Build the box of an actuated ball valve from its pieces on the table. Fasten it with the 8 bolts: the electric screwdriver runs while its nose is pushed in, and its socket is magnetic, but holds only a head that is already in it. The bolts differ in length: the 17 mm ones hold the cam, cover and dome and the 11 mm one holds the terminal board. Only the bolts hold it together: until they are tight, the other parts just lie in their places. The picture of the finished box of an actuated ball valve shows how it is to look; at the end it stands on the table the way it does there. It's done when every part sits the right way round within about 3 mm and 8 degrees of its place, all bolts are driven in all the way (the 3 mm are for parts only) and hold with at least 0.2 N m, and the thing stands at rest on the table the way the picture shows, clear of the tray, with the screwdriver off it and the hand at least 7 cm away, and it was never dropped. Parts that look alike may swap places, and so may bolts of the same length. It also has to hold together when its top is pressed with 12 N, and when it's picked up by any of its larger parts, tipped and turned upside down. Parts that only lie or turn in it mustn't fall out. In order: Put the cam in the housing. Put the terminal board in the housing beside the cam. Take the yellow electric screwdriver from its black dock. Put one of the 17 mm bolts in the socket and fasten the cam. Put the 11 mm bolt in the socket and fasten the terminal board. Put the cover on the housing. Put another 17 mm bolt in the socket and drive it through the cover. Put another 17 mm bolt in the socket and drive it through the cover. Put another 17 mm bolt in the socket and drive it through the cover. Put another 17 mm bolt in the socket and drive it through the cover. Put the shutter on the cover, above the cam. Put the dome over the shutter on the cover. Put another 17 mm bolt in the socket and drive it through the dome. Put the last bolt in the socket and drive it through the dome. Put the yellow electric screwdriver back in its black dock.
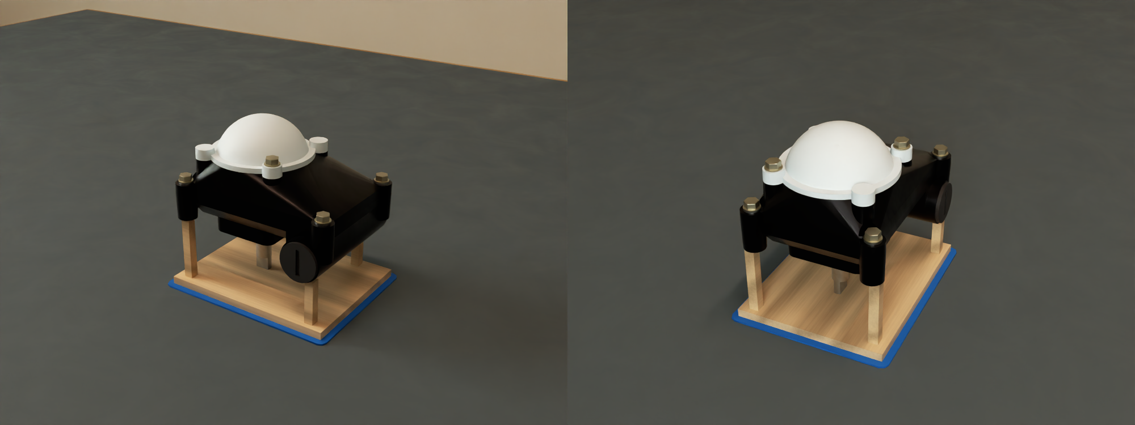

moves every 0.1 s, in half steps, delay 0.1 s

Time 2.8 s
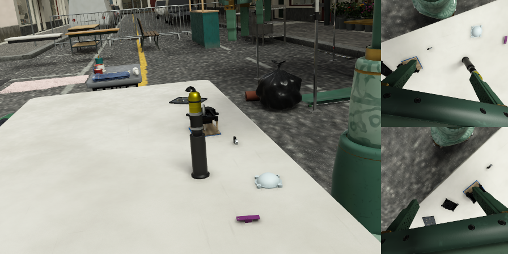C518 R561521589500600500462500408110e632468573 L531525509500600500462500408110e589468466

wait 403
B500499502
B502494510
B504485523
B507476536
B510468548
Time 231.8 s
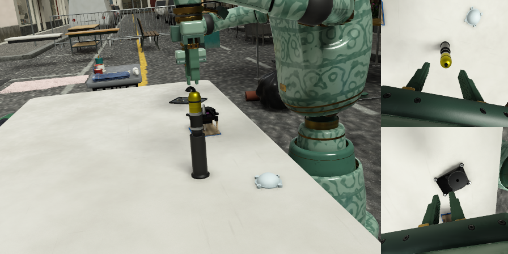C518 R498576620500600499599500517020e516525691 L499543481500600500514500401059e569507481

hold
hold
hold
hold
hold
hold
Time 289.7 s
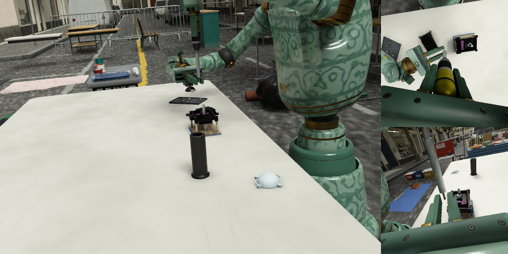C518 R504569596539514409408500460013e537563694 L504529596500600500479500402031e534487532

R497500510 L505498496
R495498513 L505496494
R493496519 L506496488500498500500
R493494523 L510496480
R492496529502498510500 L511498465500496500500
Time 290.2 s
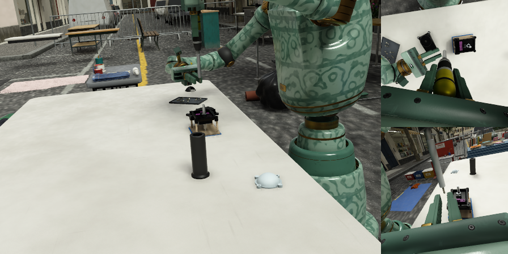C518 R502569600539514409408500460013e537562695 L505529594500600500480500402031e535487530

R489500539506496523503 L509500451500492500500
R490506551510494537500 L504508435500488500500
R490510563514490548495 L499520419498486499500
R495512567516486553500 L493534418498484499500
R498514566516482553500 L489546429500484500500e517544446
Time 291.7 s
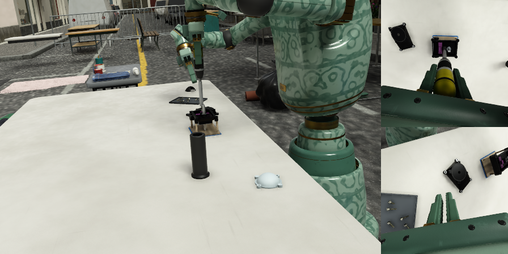C518 R499580651519587454497454411008e543546721 L504548569500600500496500400031e542501508

R502520566529456531500
R502524562530452529500e514500512
R503526555529454526500
R502526548529458522500
R502526539526464515500
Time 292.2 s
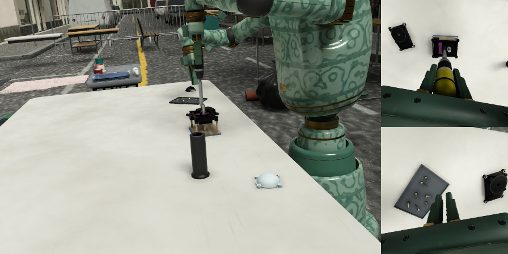C518 R500587668506599485545484412008e547544726 L504548569500600500496500400031e542501508

R502528526521470511500
R502526514514480507500
R500518504507492504500
R502510501
R502504501
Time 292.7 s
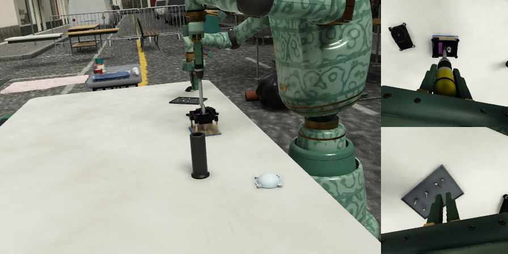C518 R500593673500600499562500422008e549547726 L504548569500600500496500400031e542501508

R500500500500500500500
hold
hold
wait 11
L500500500
L500502500
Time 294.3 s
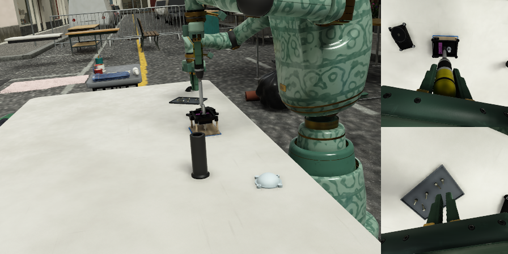C518 R500594673500600499562500422008e549547726 L504548569500600500496500400031e542501508

L499502502
L499500502
L500500500
hold
hold
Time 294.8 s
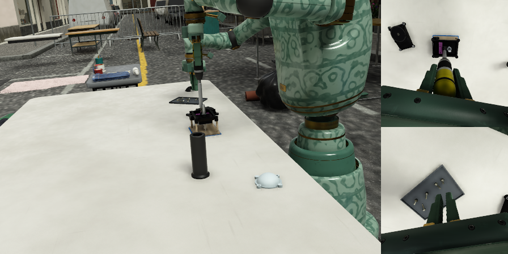C518 R500594673500600499562500422008e549547726 L504549570500600500496500400031e541502508

L502498501
L501500503
L499500502
hold
L500496500
hold
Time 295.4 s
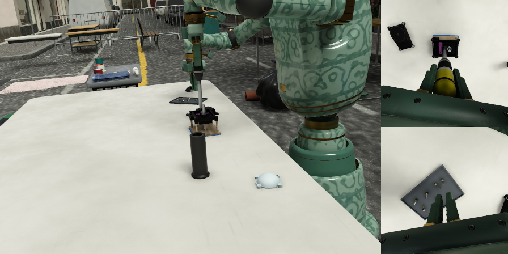C518 R500594673500600499562500422008e549547726 L503550570500600500496500400031e541502508

L502500501
L502502501
L502504501
L502504501
L502504501
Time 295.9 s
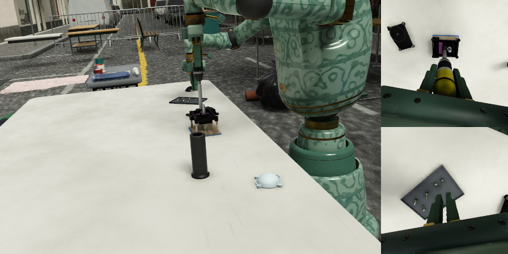C518 R500594673500600499562500422008e549547726 L503551570500600500496500400031e541503508

hold
L501500498
hold
L503498499
hold
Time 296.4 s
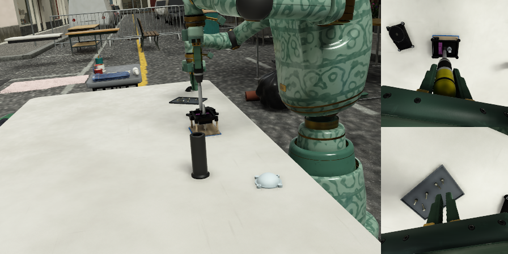C518 R500594673500600499562500422008e549547726 L504552570500600500496500400031e541503508

hold
L502498501
L499498502
hold
L498496499
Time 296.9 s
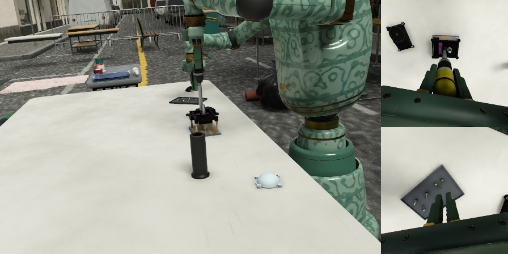C518 R500594673500600499562500422008e549547726 L504552570500600500496500400031e541503508

hold
L501498498
L504498500
hold
hold
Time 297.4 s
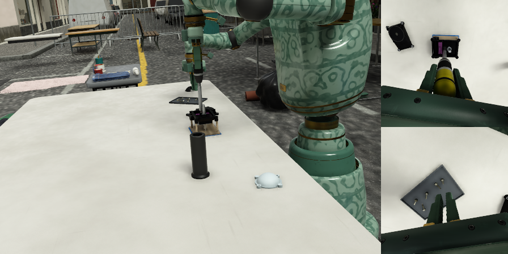C518 R500594673500600499562500422008e549547726 L503552569500600500496500400031e541504508

L501498503
hold
L499498502
L500496500
L501498498
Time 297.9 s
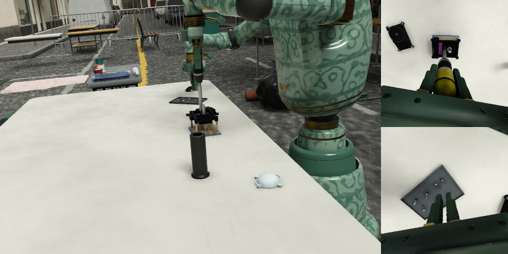C518 R500594673500600499562500422008e549547726 L503552570500600500496500400031e541503508

hold
L504500497
L504500500
hold
hold
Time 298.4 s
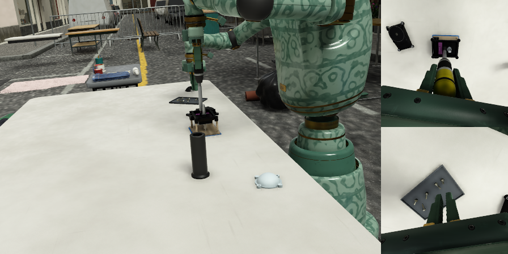C518 R500594673500600499562500422008e549547726 L504552569499600500496500400031e541504508

L500498500
L500498500
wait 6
L500496500
hold
L500498500
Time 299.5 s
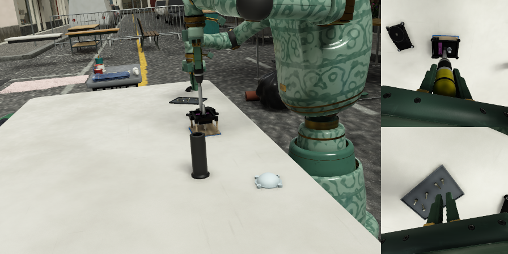C518 R500594673500600499562500422008e549547726 L504552569500600500496500400031e541504508

hold
L503498499
L504498500
hold
L501498503
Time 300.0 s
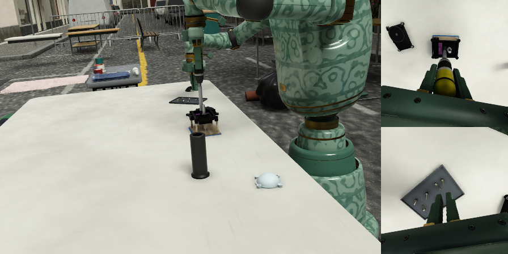C518 R500594673500600499562500422008e549547726 L504552569499600500496500400031e541504508

hold
L499498502
L498500499
hold
L501500498
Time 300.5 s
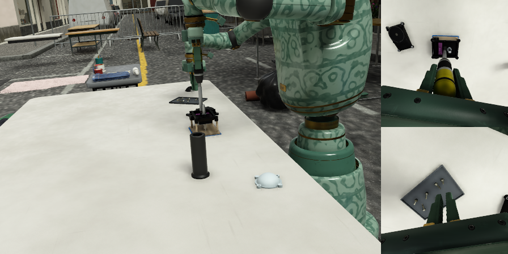C518 R500594673500600499562500422008e549547726 L503552570500600500496500400031e541503508

L503500499
L502500501
hold
hold
hold
hold
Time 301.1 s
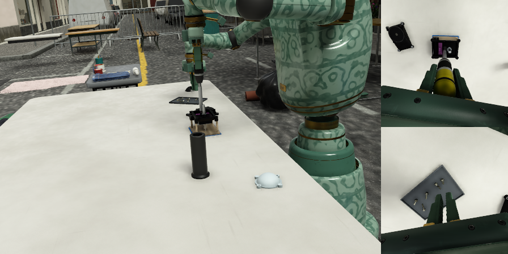C518 R500594673500600499562500422008e549547726 L504552570500600500496500400031e541504508

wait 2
L500502500
L500506500
hold
L502506501
hold
L500506500
L500508500
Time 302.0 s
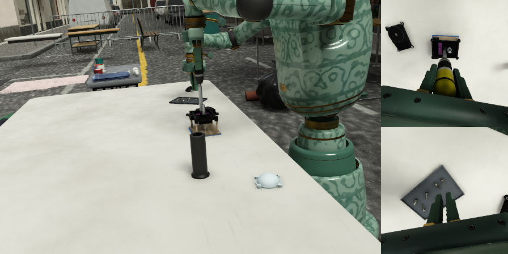C518 R500594673500600499562500422008e549547726 L504553570500600500496500400031e541504508

hold
hold
L500506500
hold
L500508500
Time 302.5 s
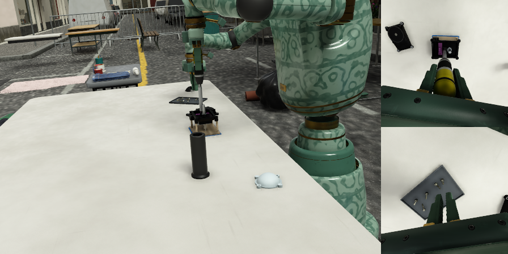C518 R500594673500600499562500422008e549547726 L504553570500600500496500400031e541504508

hold
hold
hold
L500508500
hold
